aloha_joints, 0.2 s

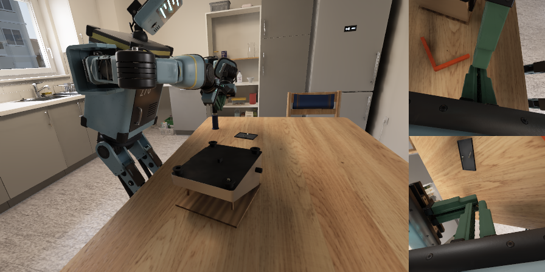R joints 111 39 -95 116 -91 44 -93, 447 -9 226, 11 65 -75, -14 -74 -66, 8. L joints 108 37 -94 105 113 -50 -43, 451 16 212, -12 -66 -74, -98 18 0, 3. Torso joints 444. Base. Camera 652 -931 419, -27 90 -34, 96 27 -7
[1.893, 0.638, -1.647, 1.827, 1.968, -0.877, -0.748, 0.03, 1.940, 0.676, -1.664, 2.033, -1.596, 0.767, -1.619, 0.08, 0.444, 0.000, 0.000, 0.000]

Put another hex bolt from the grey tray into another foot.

[1.893, 0.638, -1.647, 1.827, 1.968, -0.877, -0.748, 0.16, 1.940, 0.676, -1.664, 2.032, -1.596, 0.767, -1.620, 0.00, 0.444, 0.000, 0.000, 0.000]
